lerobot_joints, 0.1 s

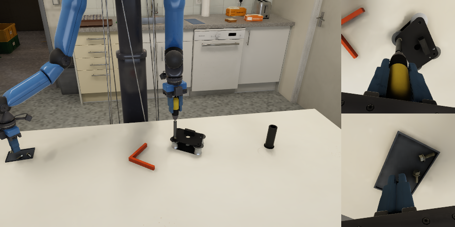R joints 51 18 55 0 -73 -4, 358 -557 36, 0 0 -100, 74 68 0, 5. L joints -10 -6 116 -2 -106 24, 406 170 212, 8 3 -100, -26 97 1, 31. Torso joints 819. Base. Camera 1479 -25 802, -86 14 -49, 16 99 1
{"right_j1.pos": 51.0, "right_j2.pos": 17.9, "right_j3.pos": 54.9, "right_j4.pos": 0.1, "right_j5.pos": -72.7, "right_j6.pos": -3.6, "right_grip.pos": 5, "left_j1.pos": -9.6, "left_j2.pos": -5.8, "left_j3.pos": 116.2, "left_j4.pos": -2.4, "left_j5.pos": -106.0, "left_j6.pos": 23.9, "left_grip.pos": 33, "t1.pos": 818.6, "forward.pos": 0.0, "left.pos": 0.0, "turn_left.pos": 0.0}

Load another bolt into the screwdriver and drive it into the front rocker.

{"right_j1.pos": 50.4, "right_j2.pos": 13.7, "right_j3.pos": 64.6, "right_j4.pos": 3.7, "right_j5.pos": -77.6, "right_j6.pos": -9.4, "right_grip.pos": 0, "left_j1.pos": -12.0, "left_j2.pos": -2.2, "left_j3.pos": 117.6, "left_j4.pos": -2.3, "left_j5.pos": -110.9, "left_j6.pos": 26.3, "left_grip.pos": 0, "t1.pos": 818.9, "forward.pos": 0.0, "left.pos": 0.0, "turn_left.pos": 0.0}
